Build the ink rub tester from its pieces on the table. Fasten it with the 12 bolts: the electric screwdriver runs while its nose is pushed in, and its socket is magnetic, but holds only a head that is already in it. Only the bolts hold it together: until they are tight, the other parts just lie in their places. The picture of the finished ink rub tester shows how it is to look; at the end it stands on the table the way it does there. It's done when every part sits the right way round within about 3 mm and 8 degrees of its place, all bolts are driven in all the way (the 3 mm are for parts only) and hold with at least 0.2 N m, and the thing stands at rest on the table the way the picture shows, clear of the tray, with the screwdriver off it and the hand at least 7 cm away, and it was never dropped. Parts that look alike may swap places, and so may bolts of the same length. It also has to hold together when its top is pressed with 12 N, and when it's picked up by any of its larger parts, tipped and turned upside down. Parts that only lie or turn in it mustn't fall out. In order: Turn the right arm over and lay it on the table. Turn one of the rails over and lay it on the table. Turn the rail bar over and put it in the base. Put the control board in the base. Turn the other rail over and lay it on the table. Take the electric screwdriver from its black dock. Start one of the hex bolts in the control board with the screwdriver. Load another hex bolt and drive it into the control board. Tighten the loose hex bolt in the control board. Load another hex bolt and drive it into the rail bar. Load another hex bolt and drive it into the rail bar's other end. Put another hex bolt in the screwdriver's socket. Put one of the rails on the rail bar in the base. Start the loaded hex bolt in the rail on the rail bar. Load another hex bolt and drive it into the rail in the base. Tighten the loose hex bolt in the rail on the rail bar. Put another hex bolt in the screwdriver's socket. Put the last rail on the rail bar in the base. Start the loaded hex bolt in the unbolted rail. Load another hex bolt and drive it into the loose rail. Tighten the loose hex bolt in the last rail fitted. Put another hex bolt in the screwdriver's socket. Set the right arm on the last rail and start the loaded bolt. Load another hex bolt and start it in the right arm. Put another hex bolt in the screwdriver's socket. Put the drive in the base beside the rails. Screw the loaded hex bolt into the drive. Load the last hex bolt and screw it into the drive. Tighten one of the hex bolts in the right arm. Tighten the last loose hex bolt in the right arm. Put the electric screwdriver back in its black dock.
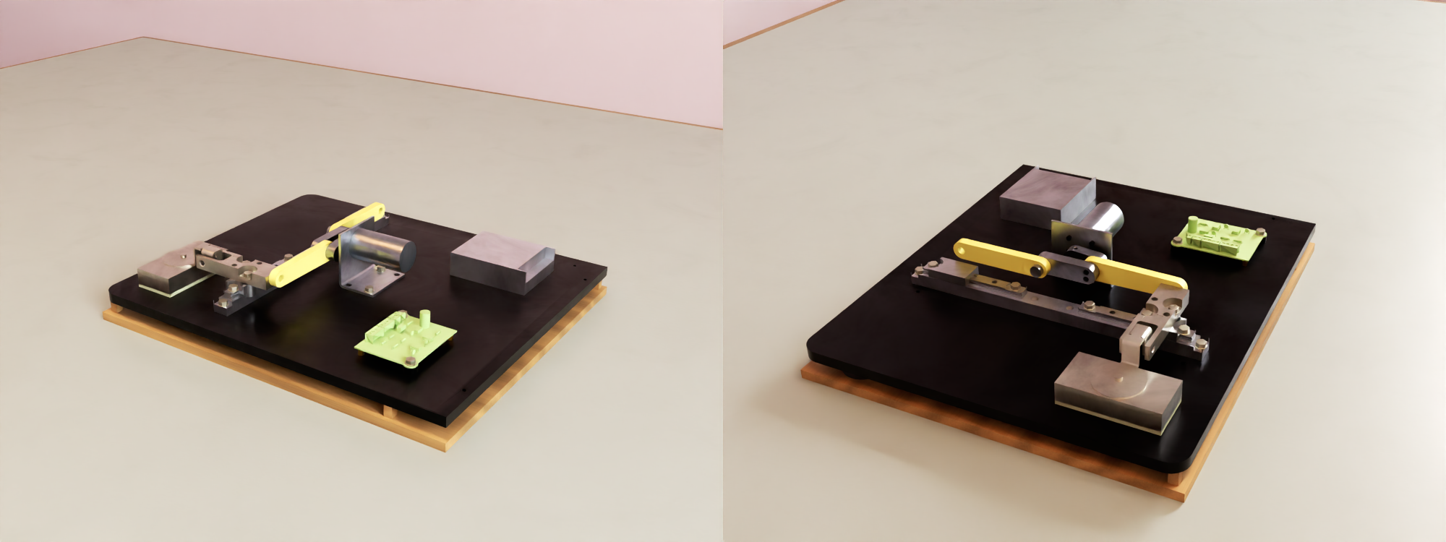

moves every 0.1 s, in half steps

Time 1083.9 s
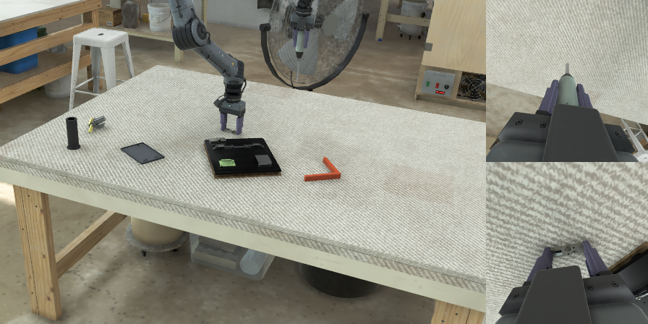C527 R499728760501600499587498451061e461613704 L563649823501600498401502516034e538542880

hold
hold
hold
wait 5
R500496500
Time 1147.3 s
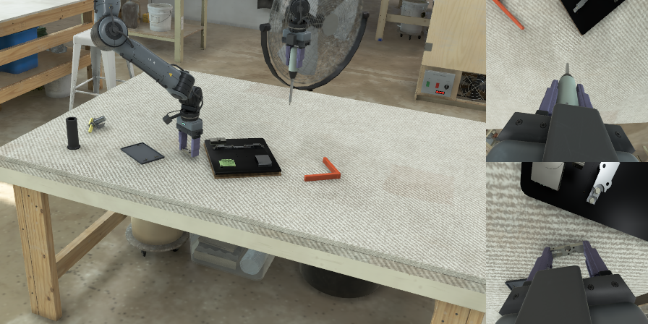C527 R462725701500600498566499425061e401610677 L552649755500600497417502555034e552542816

R500512503
R500510503
R500508503500500497500
R501506502
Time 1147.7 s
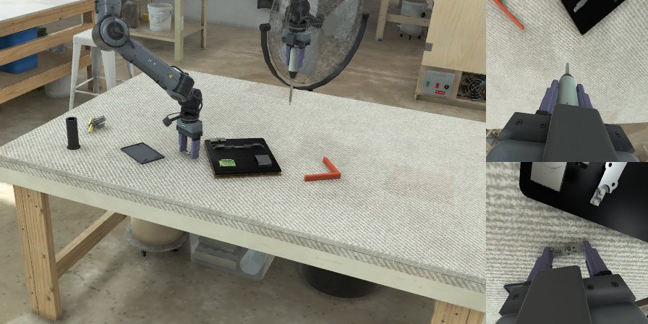C527 R461727702501600499566498425061e402610678 L552649755500600497417502555034e552542816

R502506499
R502504499
R502504499
R502506499
hold
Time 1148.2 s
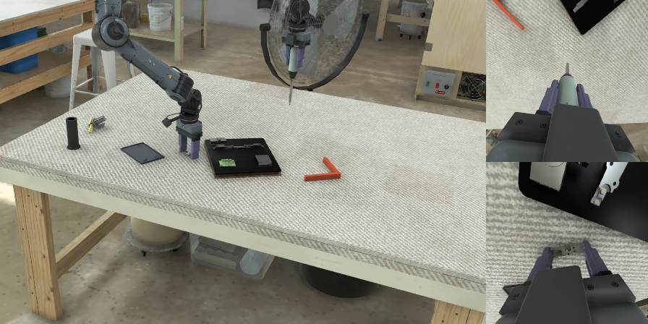C527 R462728702501600498566498425061e402610678 L552650755500600497417502555034e552542816

hold
hold
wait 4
R503506498501500502514
R503506498501500502507
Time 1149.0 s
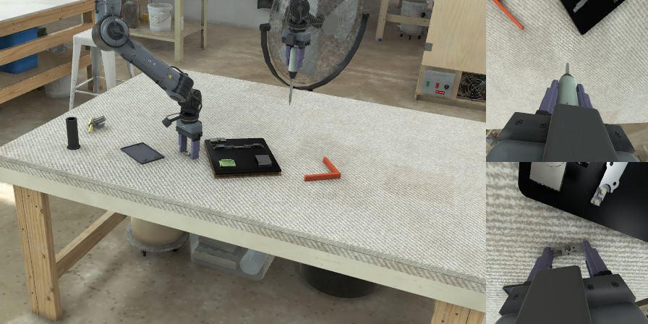C527 R462728702501600498566498425061e402610678 L552650755500600497417502555034e552542816

hold
hold
R501498502
R500488500
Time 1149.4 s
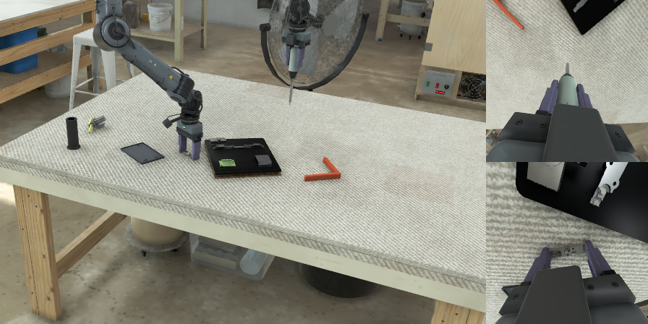C527 R462728702500600499566499425068e403611678 L552649755500600497417502555034e552542816

R500478500500500500517
R500466500
R500458500500500500525
R500464497
